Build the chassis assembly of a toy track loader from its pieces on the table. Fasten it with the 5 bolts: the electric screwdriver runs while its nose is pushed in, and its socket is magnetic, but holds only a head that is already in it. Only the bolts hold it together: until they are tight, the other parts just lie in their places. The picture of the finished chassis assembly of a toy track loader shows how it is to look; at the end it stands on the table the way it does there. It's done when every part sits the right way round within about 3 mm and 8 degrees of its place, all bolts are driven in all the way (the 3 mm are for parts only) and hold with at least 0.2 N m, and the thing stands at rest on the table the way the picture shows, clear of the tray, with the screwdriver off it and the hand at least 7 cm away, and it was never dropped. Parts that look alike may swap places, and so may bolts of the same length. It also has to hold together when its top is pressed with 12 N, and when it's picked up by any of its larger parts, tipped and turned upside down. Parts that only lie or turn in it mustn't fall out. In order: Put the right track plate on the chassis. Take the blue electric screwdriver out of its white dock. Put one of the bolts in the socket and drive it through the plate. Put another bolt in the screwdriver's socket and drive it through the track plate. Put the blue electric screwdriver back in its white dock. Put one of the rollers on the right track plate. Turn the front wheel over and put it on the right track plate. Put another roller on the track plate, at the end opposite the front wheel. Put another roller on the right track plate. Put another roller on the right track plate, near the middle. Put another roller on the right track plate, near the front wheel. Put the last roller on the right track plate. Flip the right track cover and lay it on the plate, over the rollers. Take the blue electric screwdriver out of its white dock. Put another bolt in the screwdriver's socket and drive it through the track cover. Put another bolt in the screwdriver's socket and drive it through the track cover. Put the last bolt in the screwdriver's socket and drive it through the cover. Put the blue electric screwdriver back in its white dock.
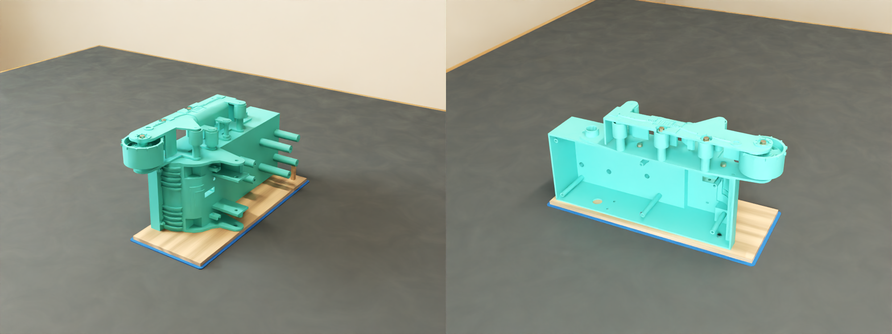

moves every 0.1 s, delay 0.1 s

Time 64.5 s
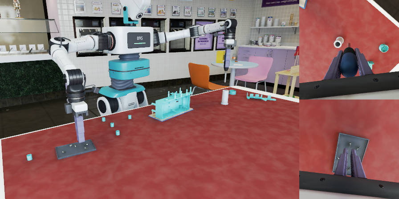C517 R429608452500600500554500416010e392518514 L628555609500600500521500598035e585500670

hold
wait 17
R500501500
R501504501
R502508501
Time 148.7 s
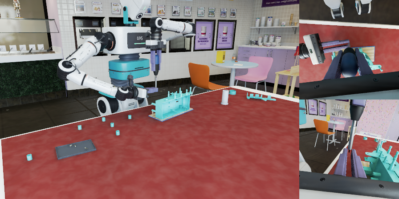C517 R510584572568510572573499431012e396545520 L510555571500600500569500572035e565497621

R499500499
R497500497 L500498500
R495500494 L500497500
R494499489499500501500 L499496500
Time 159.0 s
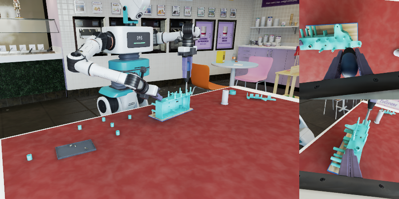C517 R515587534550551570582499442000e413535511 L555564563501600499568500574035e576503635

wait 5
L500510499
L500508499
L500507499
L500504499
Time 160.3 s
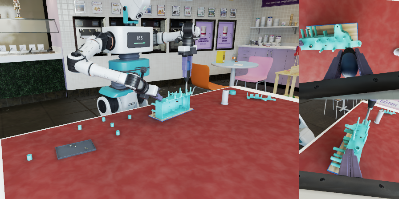C517 R515587534550551570582499442000e413535511 L555563563501600499568500573035e576502635

R498501500 L500492500
R499499501 L499492500
R500498501 L499495500
R500497500
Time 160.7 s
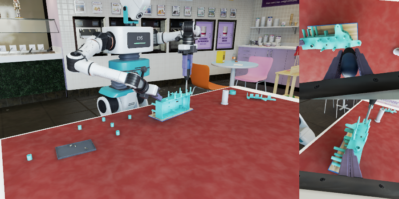C517 R515587534549553569582500442000e412534510 L555561562500600499568500573035e576501635

L500499500
hold
hold
hold
hold
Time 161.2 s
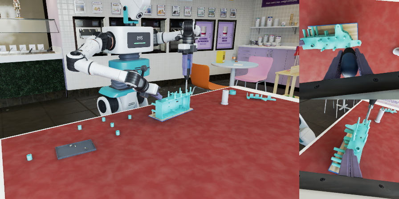C517 R515586534549553569582500442000e412533510 L555560562500600499568500573035e576501635

hold
hold
hold
hold
L500499500
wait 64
L500498500
R500498500 L500495500
R499496500 L501491500
R498492498499500502500 L503486501
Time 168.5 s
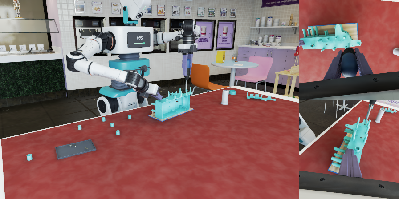C517 R515586534549553569582500442000e412533510 L555559562500600499568500573035e575501635

R497489496498502505500 L507483503500499500500
R494485494497504509500 L516481507500497500500
R490482491495507513500 L524480511500497500500
R487480487492510518500 L534484516500496500500
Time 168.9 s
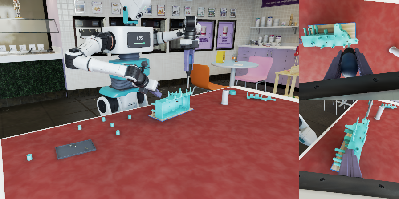C517 R513582532547559566580504440000e411529510 L559553564500600499567500574035e576498637

R483479484491512522500 L542490520500495500500
R481479481490514524500 L548496521500495500500
R480479479488517524500 L550499521500494500500
R479477478486518523500 L552498521500494499500
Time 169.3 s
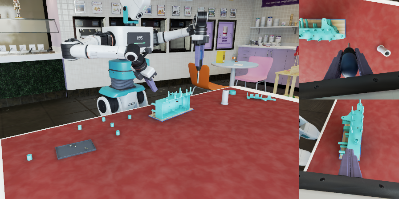C517 R506572525535580548564517425000e409518508 L576548572500600499562501579035e580497646

R479476478486519522500 L552497522500494499500
R479477479486520520500 L551497523501494499500
R480479481485519518500e513477499 L550500522501494499500
R483481483487516515500 L547504520500494499500
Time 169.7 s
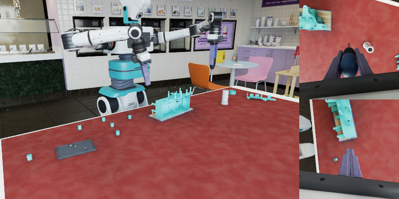C517 R497562515517596521532515407000e411509508 L599548582500600500554500584035e582498654

R487484486489512512500 L543509519500494499500
R491490491492509508500 L538516517500495500500
R495494494495506505500 L532520514500495500500
R497497497 L523521509500496499500
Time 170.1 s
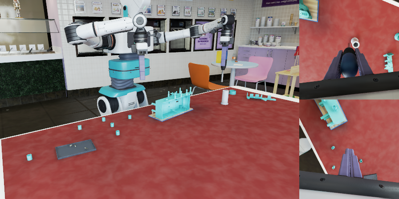C517 R491555509502600502511502401000e416502508 L618552591499600500547501588035e583500656

L514519505500498499500
L507514502500499499500
L502508501500499499500
hold
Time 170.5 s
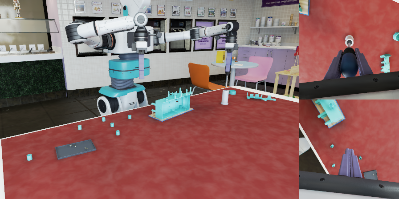C517 R491554508500600500509500400000e417501508 L626561594500600500543500590035e584504656

L500499500
hold
hold
hold
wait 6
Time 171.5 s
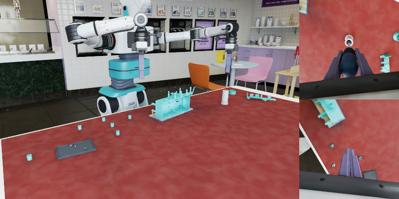C517 R491554508500600500509500400000e417501508 L626562594501600500542500591035e584504657

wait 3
L499501500
L499504500
L499510500
L499516501
L500523501
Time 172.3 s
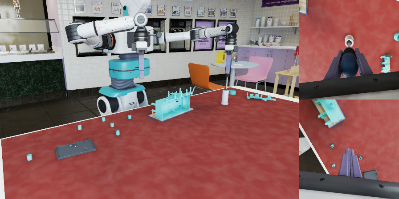C517 R491554508500600500509500400000e417501508 L626564594501600500542500591035e584506657

L500528501
L500529500
L500526500
L499522500
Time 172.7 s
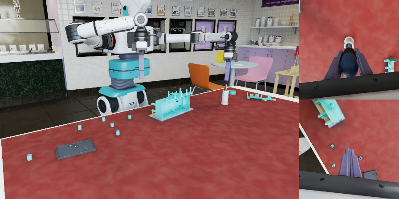C517 R491554508500600500509500400000e417501508 L626576594501600500542500591035e585511658

L499519500
L500514500
L500511500
L500507500
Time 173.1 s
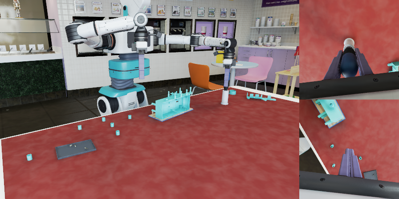C517 R491554508500600500509500400000e417501508 L626585595501600500542500591035e585515658

L499504500
L500501500
hold
hold
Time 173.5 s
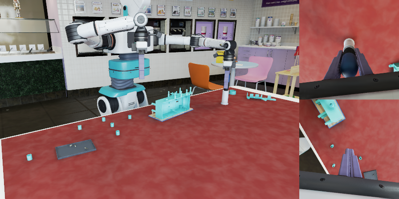C517 R491554508500600500509500400000e417501508 L626588594501600500542500591035e584516658

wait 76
L499500500500500500525
hold
hold
hold
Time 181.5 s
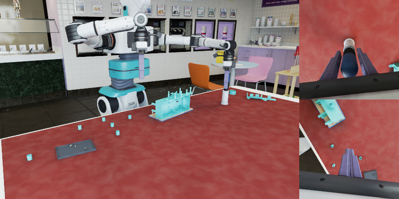C517 R491554508500600500509500400000e417501508 L625588594501600500542500591057e585516658

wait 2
R500502501500500500540 L500499500
R499506503 L500496500
R496512506 L500490500
R493519509 L500485500
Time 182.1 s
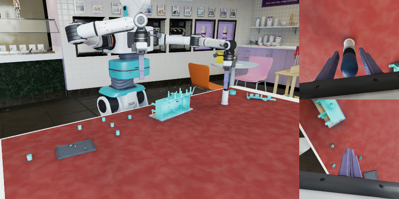C517 R490556508500600500509500400002e417502508 L625587594501600500542500591060e585516658

R490526513 L500480500
R488533516 L500474500
R487538518 L500470499
R486541519 L500467499
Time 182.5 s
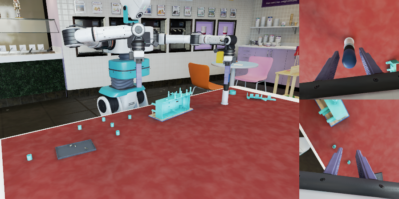C517 R486567514500600500509500400040e412506508 L626578594501600499542500591060e585512659

R485542520e487511503 L497469501500497500500
R485543520 L491472504500493500500e500485509
R485541519 L483476508500489500500
R484539518 L475480510500484500500
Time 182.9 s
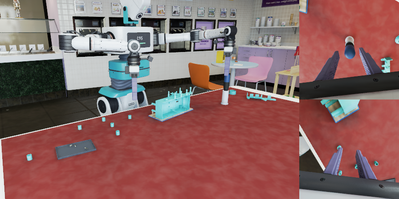C517 R480586522500600500509500400040e406512509 L624565595501600499538500593060e585506660

R486535516 L467486513500479501500
R490528513 L461490516500474501500
R492521510 L458493518500471501500
R495514507 L457493519500471501500
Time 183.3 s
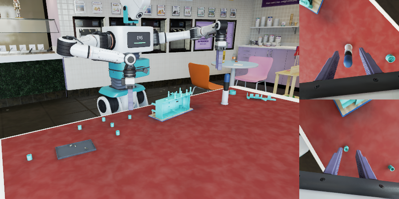C517 R474601529500600500509500400040e403517510 L610558600502600499507501600060e585503671

R497508504 L460493517500474501500
R499504502 L466495514499479501500
L474497511500484502500
L483498507500489502500
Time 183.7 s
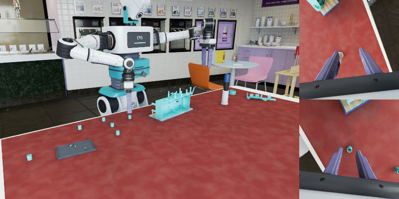C517 R472606532500600500509500400040e403518510 L592555608502600499469502595060e584503682

L491499503500493501500
R500499500 L496500501
hold
hold
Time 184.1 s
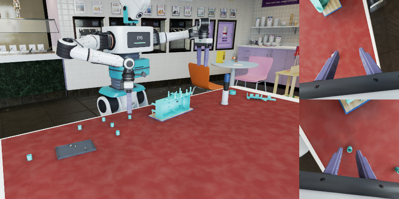C517 R472606532500600500509500400040e403518510 L587554610502600499458502591060e584503684

hold
hold
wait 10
R500502500500501500492
R501505499
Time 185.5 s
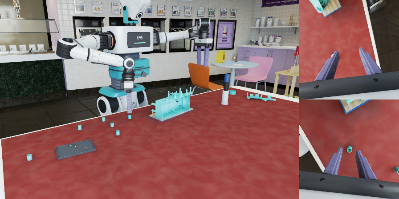C517 R472606532500600500509500400040e403518510 L587554610501600499458501591060e584503684

R500510499
R499515500
R499517500
R500515499
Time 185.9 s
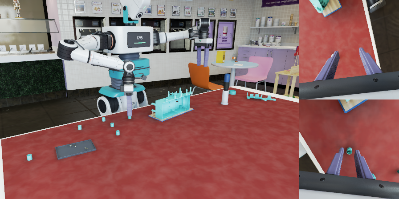C517 R472611531500600500508500400032e404520510 L587554610501600499458501591060e584503684

R500512500
R500508500
R499504500
hold
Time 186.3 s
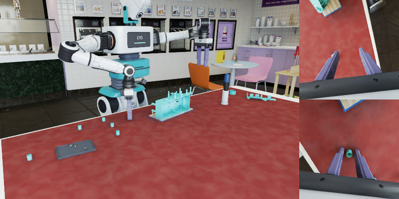C517 R472615531500600500508500400032e405522510 L587554610501600499458501591060e584503684

R500500500
R501500500500500500468
hold
hold
hold
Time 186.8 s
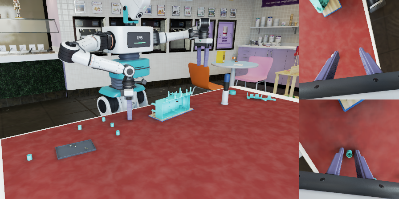C517 R472616531500600500508500400032e405522510 L587554610501600499458501591060e584503684

hold
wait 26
R500499500
R500496500
R500492500
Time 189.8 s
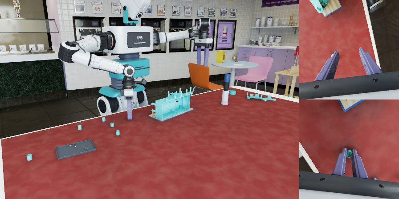C517 R472615531500600500508500400016e405522510 L587554610501600499458501591060e584503684

R501487500500501500500
R504480501500502500500
R508473503501504501500
R512468504501507502500
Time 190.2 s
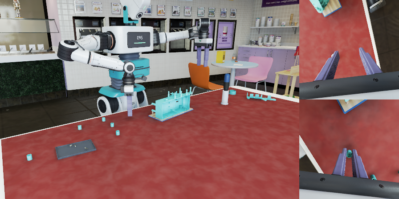C517 R473609531500600500507500400016e404520510 L587554610501600499458501591060e584503684

R516463506501509502500e517486495
R519460508502511502500
R522459509502512503500
R525459510502513503500
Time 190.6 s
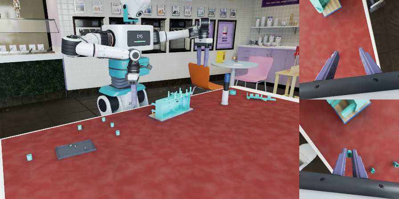C517 R480593534498600502493502400016e411515508 L587554610501600499458501591060e584501684

R528461511502514503500e535483497
R530467512502514503500 Le499502499
R534474513502514503500e541486501
R537482514502514504500
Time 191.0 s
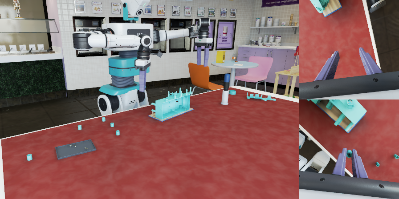C517 R492576539494600506472504404016e426509506 L587554610501600499458502591060e584501684

R541488515501514503500
R543496516501513503500
R545502516501513503500
R546507517501514503500
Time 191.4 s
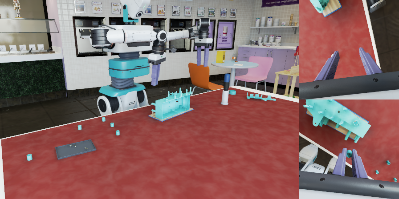C517 R509571546490599510452504412016e447505510 L587554610501600499458501591060e584502684

R545510517501514502500
R542513516500513502500
R537516514500511502500
R530516511500509502500
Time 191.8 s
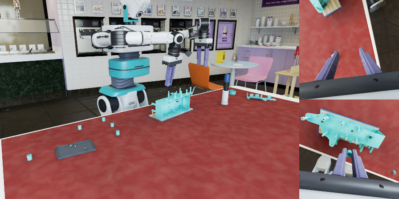C517 R529574554486598514435502424016e467507519 L587554610501600499458501591060e584502684

R521515508500507501500
R514512505500505500500
R508509502
R504506501500501500500
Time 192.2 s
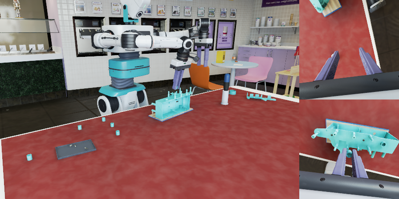C517 R539580558485598516427500432016e477511526 L587554610501600499458501591060e584502684

hold
hold
hold
hold
hold
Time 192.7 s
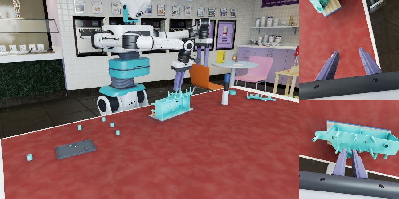C517 R540582558485598516426500433016e478512527 L587554610501600499458501591060e584502684

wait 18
R500501500
R501503500
R501505500500500501500
R500505500
R500504500
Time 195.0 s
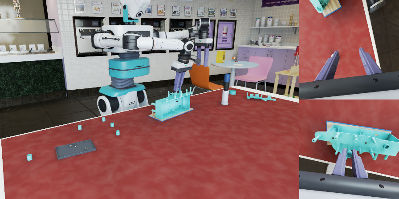C517 R540583558485597516426500433016e478512528 L587554610501600499458501591060e584502684

R500503500
R499502501
R499502502
R498502503
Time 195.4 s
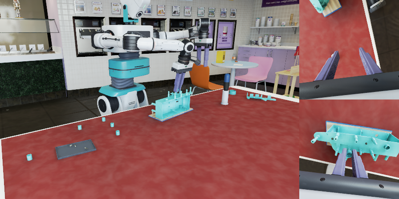C517 R540584558485597516426500433016e478513528 L587554610501600499458501591060e584502684

R498502503498500498500
R499502501494500494500
R499501501491500492500
R500501501490500491500
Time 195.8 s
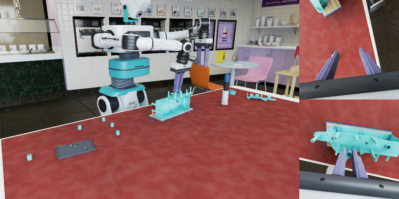C517 R540585559489599512426500433016e476512526 L588554610501600499458501591060e584502684

R500501501493500494500
R500501500497500497500
R501503500499500499500
R501504500
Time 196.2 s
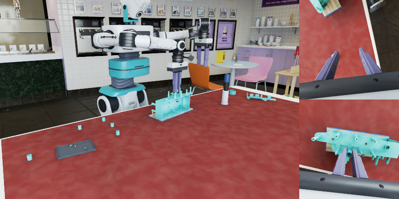C517 R540585559499600500426500433016e474509524 L587554610501600499458501591060e584502684

R501504500
R501504500
R501505500
R501505500
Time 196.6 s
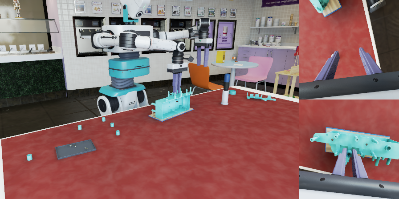C517 R540587559499600500426500433016e474510524 L587554610501600499458501591060e584502684

hold
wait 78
R501500500500500500515
R501500500500500500509
hold
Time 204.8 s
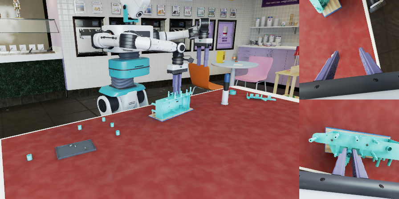C517 R540588559499600500426499433016e475511524 L587554610501600499458501591060e584502684

hold
hold
hold
L501500501500500500514
R500498500 L504502502
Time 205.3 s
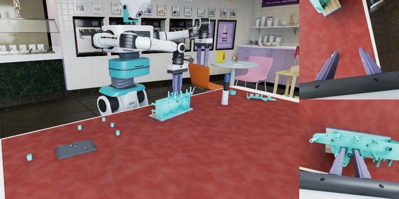C517 R540588559499600500426500433025e475511524 L587554610501600499458501591060e584502684

R500495500 L508505504
R499489499500499500500 L515510509501499499500
R498483498500497500500 L521515513501499498500
R497475497500495500500 L527520517501498498500
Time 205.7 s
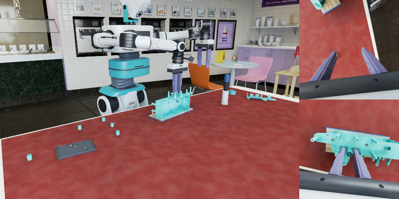C517 R540586559499600500427500432025e474510524 L591557612502600500457501591074e584504686

R494468495500493500500 L532524520502498497500
R489466490500490500500 L535526522502498497500
R484467483500487500500 L537526523502498497500
R478472477500485500500 L539526524502498496500
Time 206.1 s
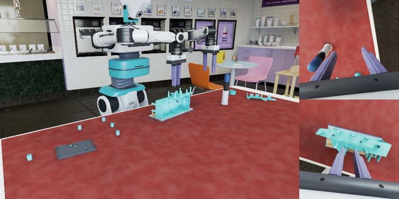C517 R537573556500600500435500424025e470503522 L605567621505600502455500589074e583508691

R474477473500484500500 L541527523502498496500
R469484469500484501500 L541527522502498497500
R466489465500484501500 L541526522501498496500
R465493463500483501500 L540526523501498496500e500504501
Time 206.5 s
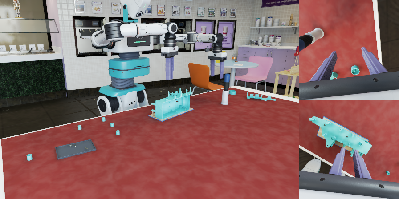C517 R526562544501600499454500411025e457499514 L622579631509599506452499588074e582511694

R464494463500483501500 L538526524502498496500
R464494463500484500500 L538525522502498496500
R463495463500484500500 L537527522501498496500
R464495464500484501500 L536526521501498496500
